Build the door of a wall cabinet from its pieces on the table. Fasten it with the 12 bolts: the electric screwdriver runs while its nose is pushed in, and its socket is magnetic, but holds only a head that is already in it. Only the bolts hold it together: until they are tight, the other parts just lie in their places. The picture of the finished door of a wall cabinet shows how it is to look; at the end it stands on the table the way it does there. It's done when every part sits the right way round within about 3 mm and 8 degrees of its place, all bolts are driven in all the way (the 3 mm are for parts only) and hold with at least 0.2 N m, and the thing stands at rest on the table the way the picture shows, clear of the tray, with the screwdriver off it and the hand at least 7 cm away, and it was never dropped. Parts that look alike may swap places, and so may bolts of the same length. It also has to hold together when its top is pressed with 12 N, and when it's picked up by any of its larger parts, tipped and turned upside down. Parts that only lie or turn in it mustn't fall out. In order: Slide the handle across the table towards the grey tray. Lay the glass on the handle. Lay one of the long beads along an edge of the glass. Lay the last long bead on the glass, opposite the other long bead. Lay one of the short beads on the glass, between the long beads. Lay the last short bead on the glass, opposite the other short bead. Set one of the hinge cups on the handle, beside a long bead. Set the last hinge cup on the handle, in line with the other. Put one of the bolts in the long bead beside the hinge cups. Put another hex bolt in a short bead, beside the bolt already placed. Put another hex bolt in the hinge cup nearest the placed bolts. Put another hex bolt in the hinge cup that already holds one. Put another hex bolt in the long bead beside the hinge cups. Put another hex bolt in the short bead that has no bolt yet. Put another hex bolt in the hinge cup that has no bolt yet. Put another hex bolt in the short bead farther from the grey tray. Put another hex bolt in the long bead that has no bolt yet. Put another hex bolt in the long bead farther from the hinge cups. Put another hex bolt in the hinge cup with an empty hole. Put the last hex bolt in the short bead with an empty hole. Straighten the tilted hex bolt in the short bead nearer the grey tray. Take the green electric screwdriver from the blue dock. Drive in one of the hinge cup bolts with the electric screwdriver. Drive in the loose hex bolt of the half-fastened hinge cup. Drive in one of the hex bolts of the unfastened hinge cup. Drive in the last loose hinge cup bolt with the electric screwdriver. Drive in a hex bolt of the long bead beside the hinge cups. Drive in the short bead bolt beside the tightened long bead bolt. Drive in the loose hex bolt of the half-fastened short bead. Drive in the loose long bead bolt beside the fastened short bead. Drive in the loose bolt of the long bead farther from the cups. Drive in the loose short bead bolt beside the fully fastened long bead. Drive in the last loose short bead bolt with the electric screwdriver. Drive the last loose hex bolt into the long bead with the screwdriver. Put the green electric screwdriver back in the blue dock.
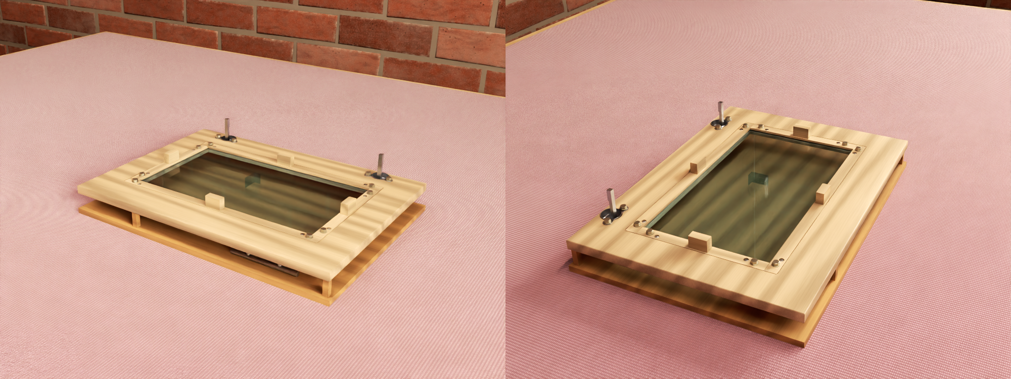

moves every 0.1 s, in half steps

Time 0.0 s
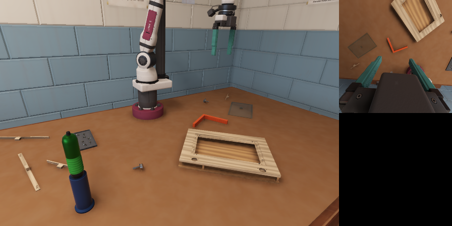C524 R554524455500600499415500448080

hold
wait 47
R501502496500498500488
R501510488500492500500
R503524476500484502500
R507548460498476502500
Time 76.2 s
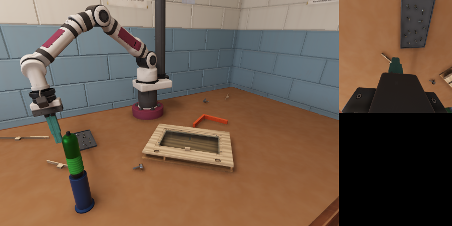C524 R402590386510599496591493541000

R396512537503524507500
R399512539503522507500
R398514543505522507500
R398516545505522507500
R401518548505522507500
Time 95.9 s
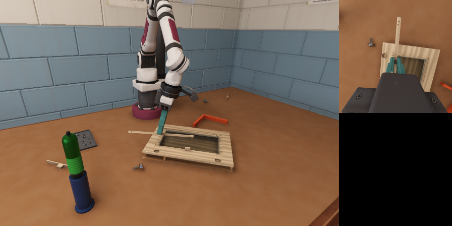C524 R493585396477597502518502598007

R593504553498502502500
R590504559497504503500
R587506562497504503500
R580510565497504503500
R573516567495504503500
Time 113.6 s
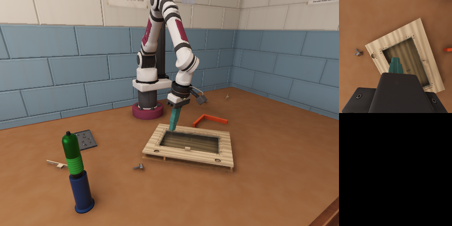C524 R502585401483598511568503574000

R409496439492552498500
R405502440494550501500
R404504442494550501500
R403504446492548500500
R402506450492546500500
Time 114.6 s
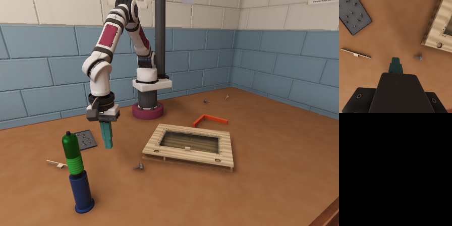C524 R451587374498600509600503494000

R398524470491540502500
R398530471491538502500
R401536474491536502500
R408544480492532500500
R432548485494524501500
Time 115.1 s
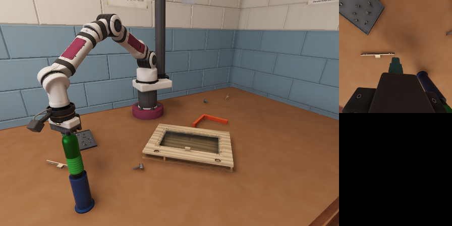C524 R423596367501600502591500458000

R465546492496514501500
R488538497
R496528499
R498516500500500502500
hold
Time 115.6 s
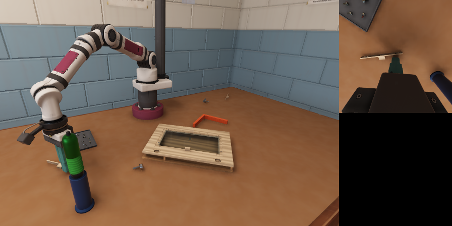C524 R418605366500600501588500452000

R500502500
hold
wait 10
R500500502
R501500506
R502500511
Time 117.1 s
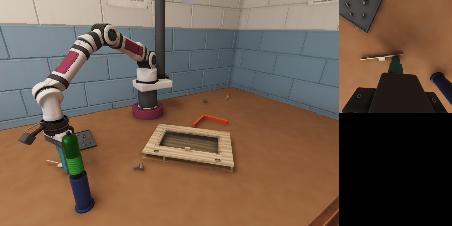C524 R418605367500600501588500452000

R503502513
R503500513
R503500513
R504500511
R502500509
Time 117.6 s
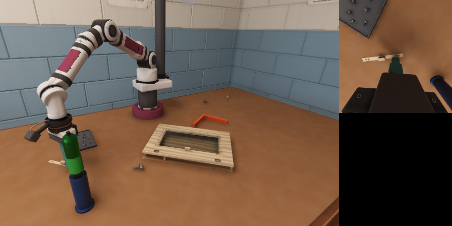C524 R419605370500600500588500452000

hold
hold
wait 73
R500498500
R497484495500498500500
R496470491500492500520
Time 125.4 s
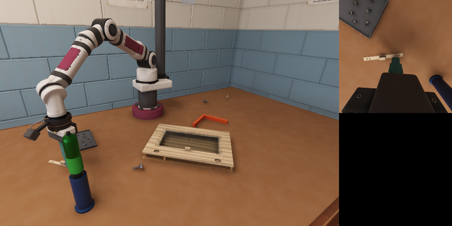C524 R419603370500600501589500454000

R493472492500476500500
R492482498500458500500
R491490502500446500500
R491494504500440500500
R490496506500438500500
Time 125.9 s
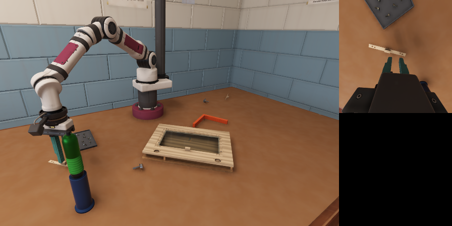C524 R416599370500600501600500496020

R490498508500440500500
R490498508500440500500
R490498508500440500500
R490498508500440500500
R490500508500440500500
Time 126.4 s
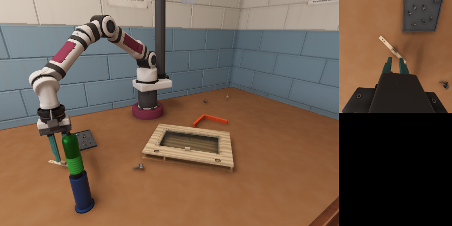C524 R414599372500600500587500549020

R490500506500438500500
R490498506500438500500
R490498508500440500500
R490500510500440500500
R492506508500442500500
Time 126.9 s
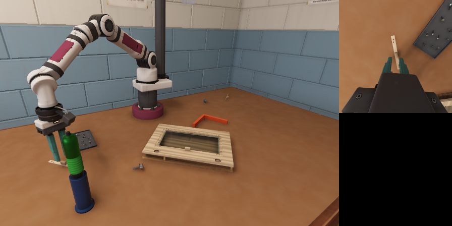C524 R411599374500600500547500588020

R492512507500450500500
R495522505500466500500
R498530502500484500500
R500528500500494502500
R500518500
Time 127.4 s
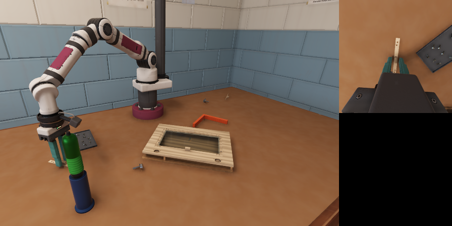C524 R410605375499600500527500596020

R500508500500500500500
hold
hold
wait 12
R500502500
R502502500500500500480
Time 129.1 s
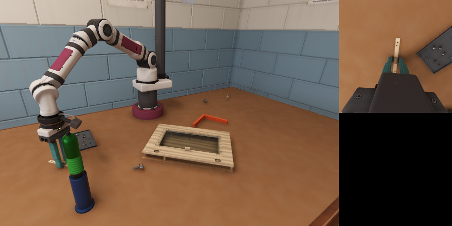C524 R410605375499600500527500596020

hold
R500500500
hold
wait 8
R500496500
R500482500
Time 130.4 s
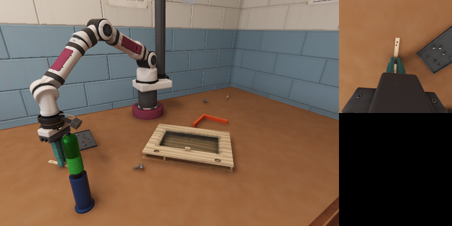C524 R410605375499600500527500596007

R506468501500498500500
R527458508500488498500
R552456515501476496500
R575464521501464496500
R589474524501458494500
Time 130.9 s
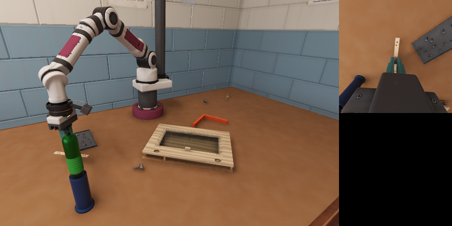C524 R417596377500600499516501599007

R594480529501454494500
R595482533501452494500
R594484537501450494500
R596488537501450494500
R596490537499450494500
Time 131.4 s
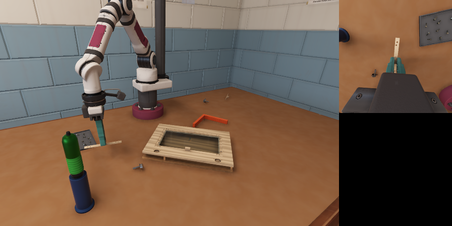C524 R445591386504600500468501595007

R596492539499448494500
R593494543499446496500
R591496544497446495500
R592496549497444495500
R589496552497442495500
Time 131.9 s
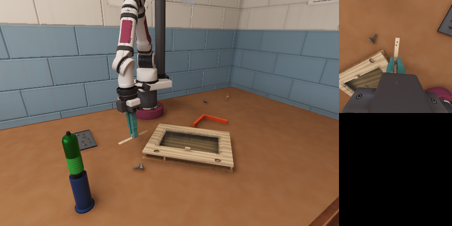C524 R467589395506600499431505572007

R586496554497442495500
R583500553495444495500
R574508547497448497500
R559516540498456498500
R536524524501472496500
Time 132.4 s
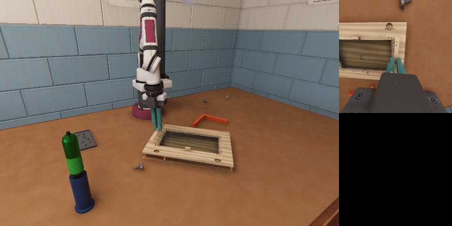C524 R490590409508600499404508527007

R514528509
R506526501
R502518498498498500500
hold
R500502500
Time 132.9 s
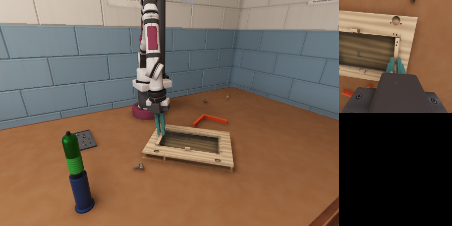C524 R492596409510600500403509521007

hold
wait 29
R500504500
R500508500500500502500
R500508500
R500506498
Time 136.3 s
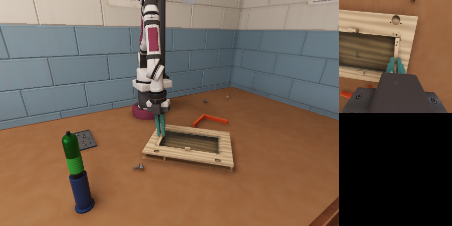C524 R492597410509600499403509522007

hold
R499504496
R497504497496500499500
hold
R498504500496500501500
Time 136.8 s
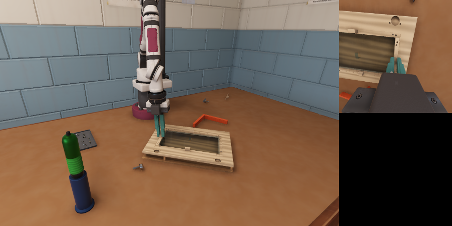C524 R491598409509600498403509521007

hold
R500504502499500504500
R500504502500500508500
R500504502502500511500
R500504500502500509500
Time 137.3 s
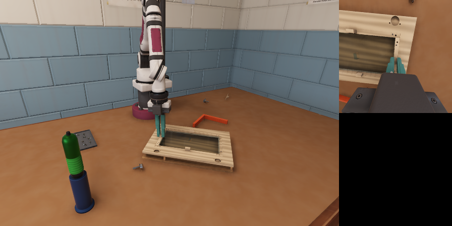C524 R491598409504600498402504522007

R500504500501500506500
R500504500501500504500
hold
hold
hold
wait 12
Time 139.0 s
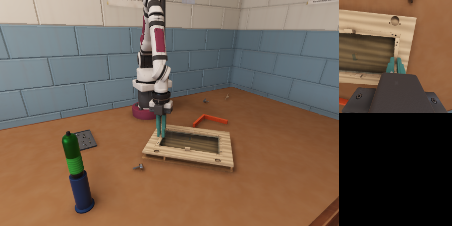C524 R491598409500600499402501522007

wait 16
R500502500500498500514
R500502500500498500510
hold
R500500500
hold
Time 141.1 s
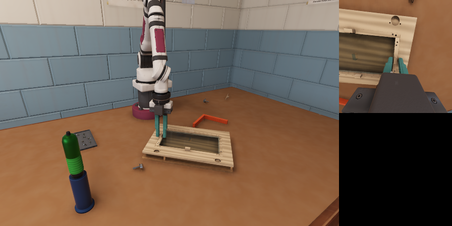C524 R491598409500600499402500521017

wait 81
R500498500
R502484500
R508468500500500500483
R536464502498502498500
R569470505
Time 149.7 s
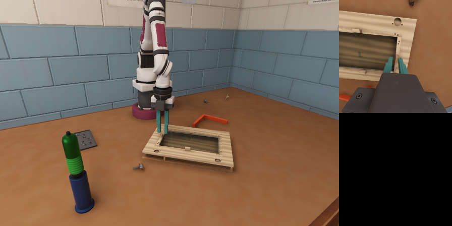C524 R493593409500600498402501521017

R591478514501502496500
R600484522501500494500
R604488529504500493500
R605492535504500493500
R603496543506500493500
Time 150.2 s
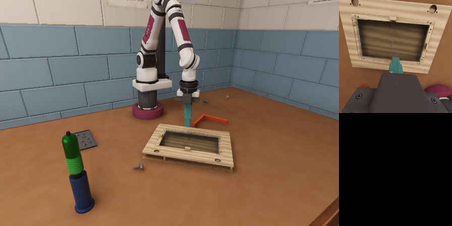C524 R520588415503600498403504522000

R602498549506500493500
R599500552506500493500
R596500556506498493500
R591500561508498493500
R588500566508498493500
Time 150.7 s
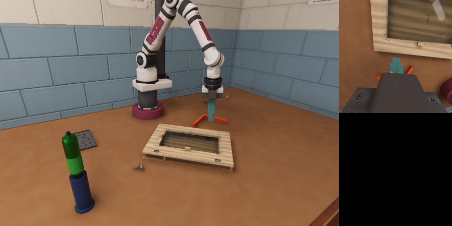C524 R546588428507600502403506522000

R585502572508500493500
R583502578507500495500
R581504579507500495500
R579504581507500495500
R572506583507500495500
